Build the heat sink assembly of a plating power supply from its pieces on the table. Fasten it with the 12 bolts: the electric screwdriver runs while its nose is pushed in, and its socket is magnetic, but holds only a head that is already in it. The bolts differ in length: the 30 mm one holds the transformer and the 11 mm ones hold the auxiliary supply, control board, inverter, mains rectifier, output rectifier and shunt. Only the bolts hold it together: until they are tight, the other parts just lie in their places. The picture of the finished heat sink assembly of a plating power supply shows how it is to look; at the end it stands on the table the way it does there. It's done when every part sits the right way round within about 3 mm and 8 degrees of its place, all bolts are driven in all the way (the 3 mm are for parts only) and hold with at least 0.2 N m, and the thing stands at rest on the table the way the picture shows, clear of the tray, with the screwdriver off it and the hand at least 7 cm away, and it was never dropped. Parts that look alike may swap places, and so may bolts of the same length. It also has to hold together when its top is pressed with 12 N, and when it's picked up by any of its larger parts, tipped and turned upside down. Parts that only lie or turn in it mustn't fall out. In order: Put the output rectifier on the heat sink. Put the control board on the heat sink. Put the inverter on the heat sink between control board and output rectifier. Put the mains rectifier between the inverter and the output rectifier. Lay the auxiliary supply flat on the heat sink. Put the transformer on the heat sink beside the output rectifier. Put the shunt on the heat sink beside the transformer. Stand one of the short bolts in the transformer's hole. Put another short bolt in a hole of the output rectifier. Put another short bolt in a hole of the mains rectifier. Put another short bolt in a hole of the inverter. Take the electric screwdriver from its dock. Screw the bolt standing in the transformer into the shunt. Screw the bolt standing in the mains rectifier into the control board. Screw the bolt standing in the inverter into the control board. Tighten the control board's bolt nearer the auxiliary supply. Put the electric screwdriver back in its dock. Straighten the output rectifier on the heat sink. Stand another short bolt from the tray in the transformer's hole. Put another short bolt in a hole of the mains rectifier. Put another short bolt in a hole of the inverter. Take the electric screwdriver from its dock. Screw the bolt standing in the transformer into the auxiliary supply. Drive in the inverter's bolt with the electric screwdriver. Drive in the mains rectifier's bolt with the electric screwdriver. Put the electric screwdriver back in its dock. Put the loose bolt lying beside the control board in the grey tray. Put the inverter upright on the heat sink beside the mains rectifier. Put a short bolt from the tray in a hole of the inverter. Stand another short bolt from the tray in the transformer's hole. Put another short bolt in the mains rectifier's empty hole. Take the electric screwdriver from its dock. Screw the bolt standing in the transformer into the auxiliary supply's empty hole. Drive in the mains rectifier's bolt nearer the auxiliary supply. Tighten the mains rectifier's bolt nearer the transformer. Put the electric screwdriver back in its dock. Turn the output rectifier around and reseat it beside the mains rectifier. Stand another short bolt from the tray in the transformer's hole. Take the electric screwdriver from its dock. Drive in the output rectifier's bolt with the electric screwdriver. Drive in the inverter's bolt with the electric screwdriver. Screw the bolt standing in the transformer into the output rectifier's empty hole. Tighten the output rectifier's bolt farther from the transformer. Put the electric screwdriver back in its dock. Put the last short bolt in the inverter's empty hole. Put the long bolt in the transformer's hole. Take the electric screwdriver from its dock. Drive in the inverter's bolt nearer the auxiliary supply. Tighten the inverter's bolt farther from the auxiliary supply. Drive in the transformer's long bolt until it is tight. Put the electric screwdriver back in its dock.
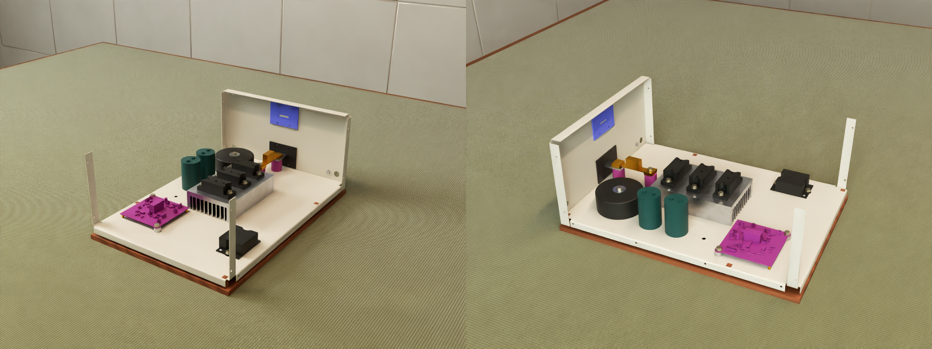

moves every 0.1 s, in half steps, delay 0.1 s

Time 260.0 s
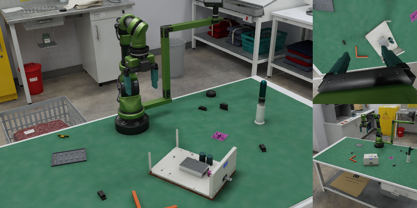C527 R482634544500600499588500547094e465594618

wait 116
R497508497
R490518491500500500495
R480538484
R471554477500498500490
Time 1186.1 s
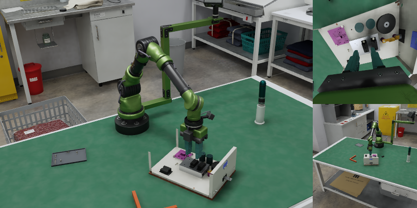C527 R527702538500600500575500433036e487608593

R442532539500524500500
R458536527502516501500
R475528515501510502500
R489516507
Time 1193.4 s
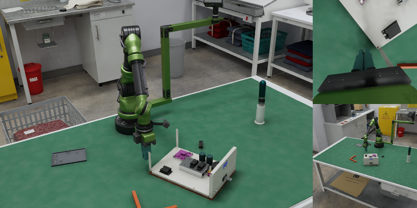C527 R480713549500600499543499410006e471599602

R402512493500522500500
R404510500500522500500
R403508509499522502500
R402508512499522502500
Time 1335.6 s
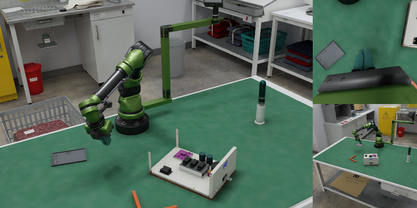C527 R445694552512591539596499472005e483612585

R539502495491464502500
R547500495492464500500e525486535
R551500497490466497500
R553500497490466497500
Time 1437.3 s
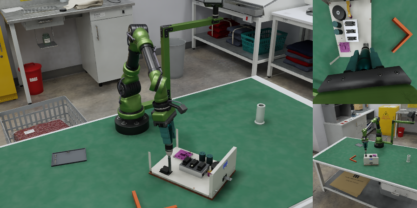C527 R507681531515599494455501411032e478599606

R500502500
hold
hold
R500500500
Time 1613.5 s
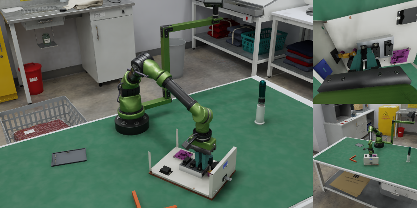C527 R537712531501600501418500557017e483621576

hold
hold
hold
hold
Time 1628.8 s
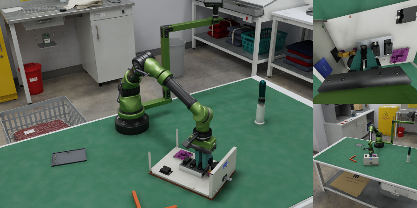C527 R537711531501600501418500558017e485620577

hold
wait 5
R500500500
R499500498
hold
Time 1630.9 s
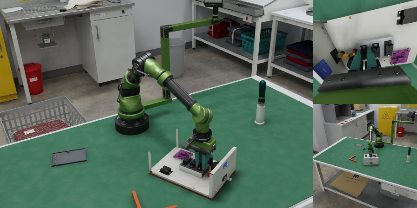C527 R537712531501600501418500558017e484620577

hold
hold
hold
hold
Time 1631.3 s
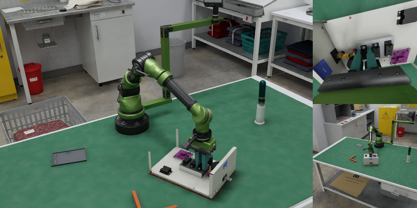C527 R537712531501600501418500558017e484620577

hold
hold
hold
hold
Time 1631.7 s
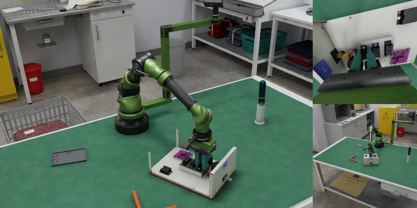C527 R537712531501600501418500558017e484620577

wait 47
R498502499
hold
hold
hold
R497502497
hold
hold
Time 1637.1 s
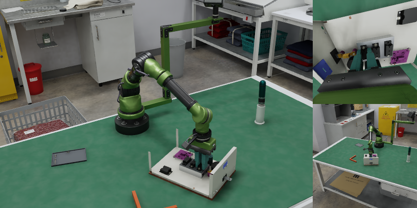C527 R537712531501600501418500557017e484620577

hold
Re505498506
hold
R499502498500500500509
hold
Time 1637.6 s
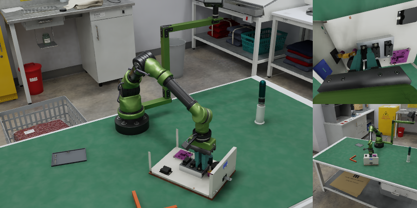C527 R537712531501600501418500557017e485620577

R497502497498500499515
R497502497498500499505
R499500502500500500497
hold
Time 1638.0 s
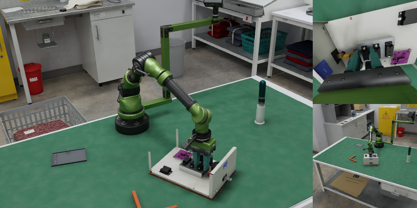C527 R537712530502600500418501557031e485620577

hold
hold
R500496500500500500497
R500490500500500500497
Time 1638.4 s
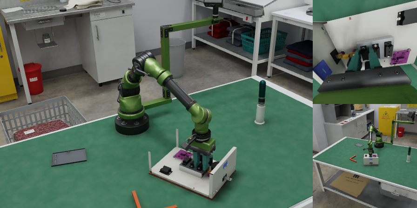C527 R536712530501600501418501557027e485620577

R500480500
R502470501
R502468501500500500497
R500474500
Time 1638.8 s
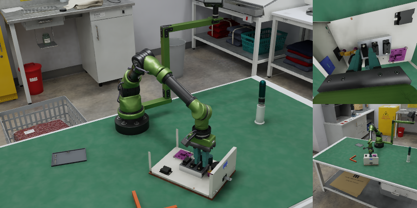C527 R536708531501600501418501558024e484618579

R500484500500500500516
hold
hold
hold
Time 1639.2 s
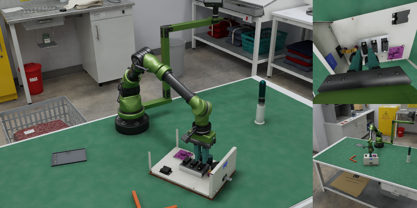C527 R536705531501600501418501558023e484617580

hold
hold
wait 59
R500500500500502500500
R498500499500508500500
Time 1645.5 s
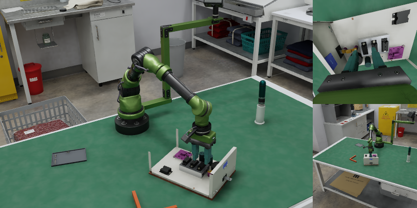C527 R536705531501600501418501558040e484617580

R498500501499516502500
R495500503500524500500
R494500505500530500500
R494500505500534500500
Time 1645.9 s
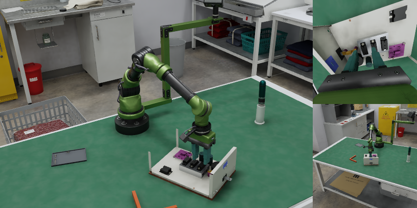C527 R536705531501600501425501566040e484616580

R496500505500536500500
R495500503500536500500
R495500503500536500500
R494500505502536501500
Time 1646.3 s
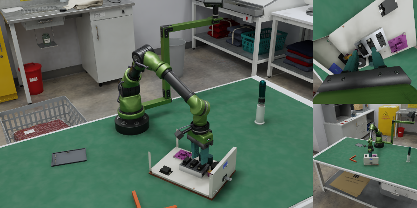C527 R535705532501600500445501583040e484615582

R494500505502536501500
R494500505500536500500
R494500505500536500500
R495500503500536500500
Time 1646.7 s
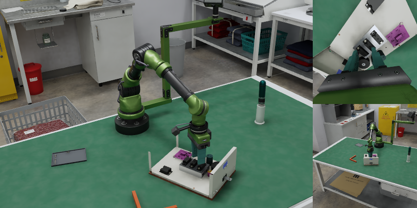C527 R533705533501600500469500595040e485614584

R493502502500536500500
R494500505500536500500
R494500505499536502500
R497500503500536500500
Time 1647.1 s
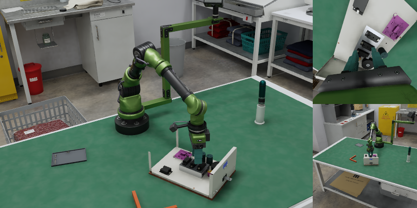C527 R532705533502600500496500600040e485612585

R496500505500536500500
R494498505500536500500
R495500503500536500500
R493500502500536500500
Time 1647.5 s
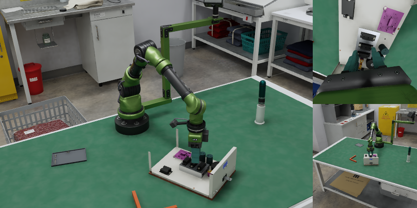C527 R531705535501600500522500597040e486611587

R494500505500536500500
R494500505500536500500
R495500503500536500500
R495500503500536500500
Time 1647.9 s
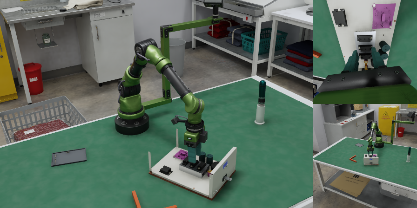C527 R530705535501600499548500588040e487610589

R494500505500536500500
R494500505502536501500
R494500505502536501500
R494500505500536500500
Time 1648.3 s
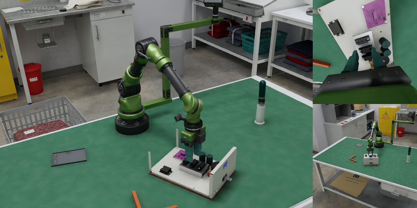C527 R528705536501600499570500572040e487610590

R494500505500536500500
R494500505500536500500
R494500505500536500500
R494498505500536500500
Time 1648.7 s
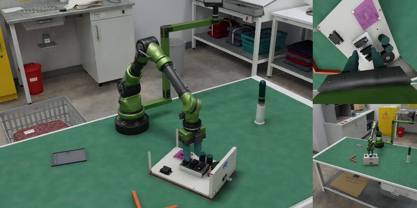C527 R527705537501600499586500550040e488609592

R495498503500536500500
R495500503500536500500
R494500505500536500500
R494500505500536500500
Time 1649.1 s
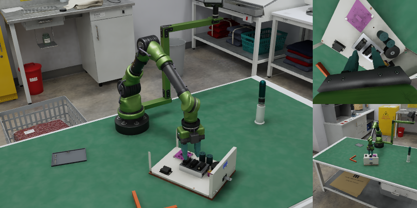C527 R526705538501600499597500525040e489608594

R495500503500536500500
R497500503500536500500
R494500505500536500500
R493500504502536501500
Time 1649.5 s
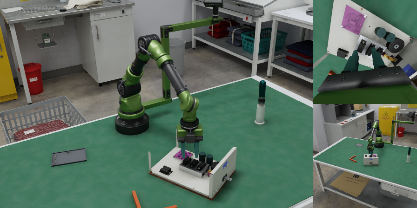C527 R525705539501600499600499498040e490607595

R493500504502536501500
R494502505500536500500
R496500505500536500500
R496500505500534500500
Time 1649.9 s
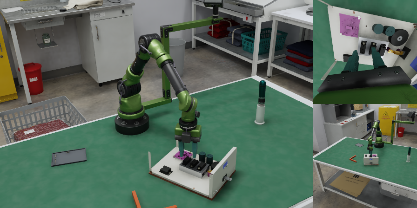C527 R524705540500600499596500471040e490607597

R494500505500534500500
R494498505500532500500
R497498503500524500500
R498500501500516500500
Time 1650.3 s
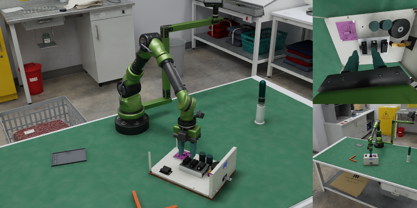C527 R523705541500600500586500448040e491606599

hold
R500500500500502500500
hold
hold
hold
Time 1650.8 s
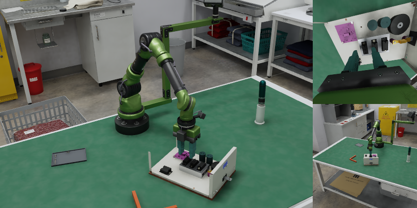C527 R523705541500600500582500442040e491606599

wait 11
R500500500500500500495
hold
R500500500500500500495
hold
R500500500500500500495
hold
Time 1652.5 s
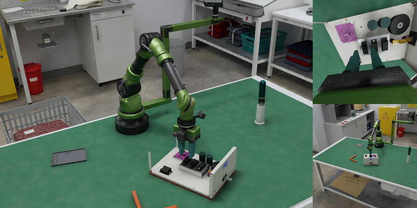C527 R523705541500600500582500442035e491606599

R500500500500500500495
R500500500500500500495
hold
hold
R500500500500500500505
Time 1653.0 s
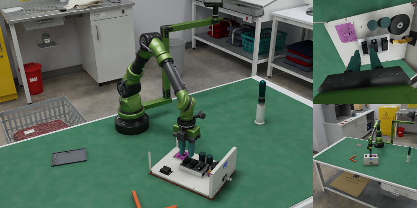C527 R523705541500600500582500442030e491606599

hold
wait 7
R500502500
R500508500
R500516500
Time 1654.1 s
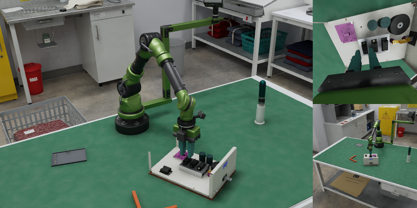C527 R523705541500600500582500442025e491606599

R500522500500502500500
R500524500
R501524498
R500520500502500501500
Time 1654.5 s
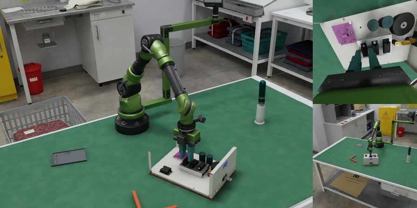C527 R523709541500600500581500441025e492607597

R500514500
hold
R500502500
hold
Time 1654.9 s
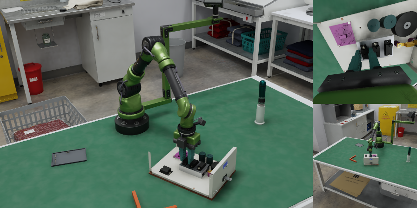C527 R523712541500600500581500441025e493609596

hold
hold
R500500500500500500497
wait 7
R500500500500500500497
hold
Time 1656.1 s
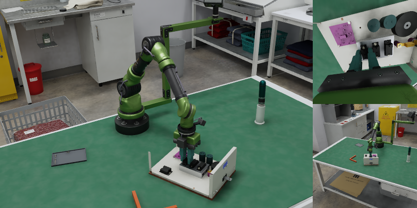C527 R523712541500600500581500441019e493609596

R500500500500500500497
hold
R500500500500500500497
hold
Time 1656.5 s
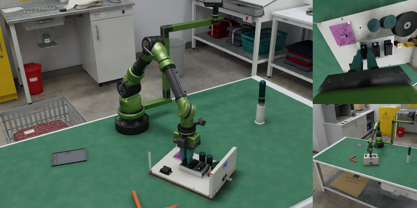C527 R523712541500600500581500441017e493609596

R500500500500500500497
R500500500500500500497
R500500500500500500497
hold
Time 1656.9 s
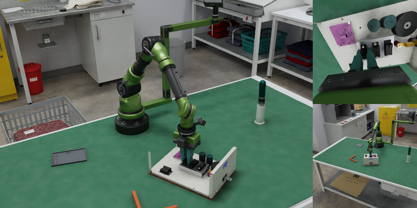C527 R523712541500600500581500441017e493609596

R500500500500500500497
hold
hold
hold
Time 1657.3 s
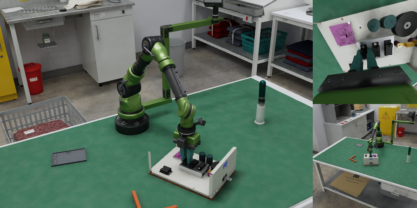C527 R523712541500600500581500441017e493609596

hold
hold
hold
hold
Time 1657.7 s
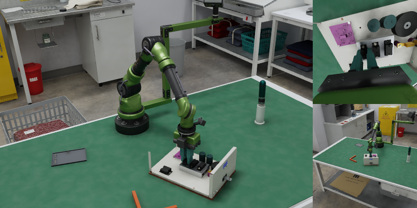C527 R523712541500600500581500441017e493609596

hold
hold
hold
hold
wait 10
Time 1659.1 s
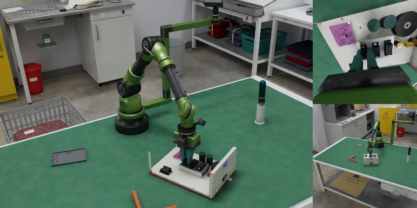C527 R523712541500600500581500441017e493609596

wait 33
R502502501
hold
hold
hold
hold
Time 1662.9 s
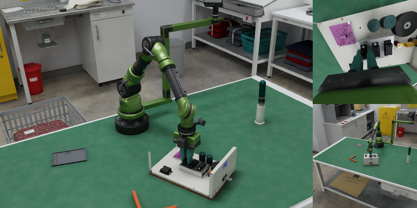C527 R523712541500600500581500441017e494609596

hold
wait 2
R502502501500500500496
R502502501500500500509
R502502501500500500515
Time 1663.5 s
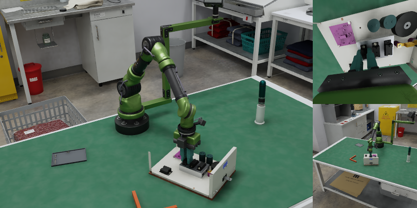C527 R523712541500600500581500441017e494609596

R502502501500500500505
hold
R502498499498500499497
R502490499
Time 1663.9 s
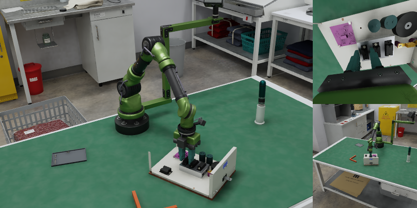C527 R523712542499600501581501441031e494609596

R498480499
R498470499
R501470498500500500497
R502476501500500500513
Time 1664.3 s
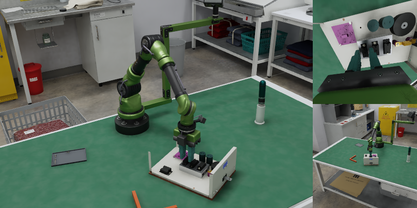C527 R523708541500600500581500441027e492607598

R500486500
R500494500
hold
hold
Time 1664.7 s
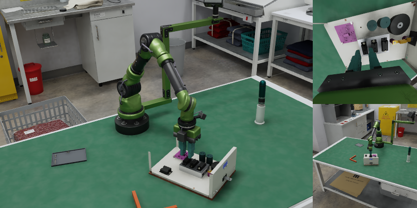C527 R523705541500600500581500441027e492606599

hold
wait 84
R498498501
R490498505499504498500
R478496510498510493500
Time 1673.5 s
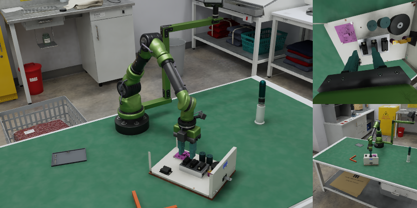C527 R523705542500600500581500441040e492606599

R463492518498518487500
R448488526499524483500
R438486533498528480500
R433484536496530480495
